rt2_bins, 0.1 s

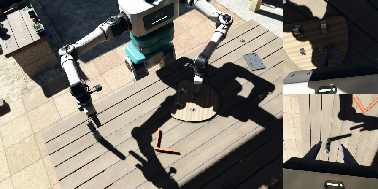R 400 -588 239, 0 1 -100, 100 -6 0, 78. L 465 57 45, 0 0 -100, -66 75 0, 19. Base. Camera 1113 -584 1287, -54 21 -81, 51 85 -12

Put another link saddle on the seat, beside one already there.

0 126 120 131 129 128 130 99 128 128 128 128 128 128 255 128 128 128
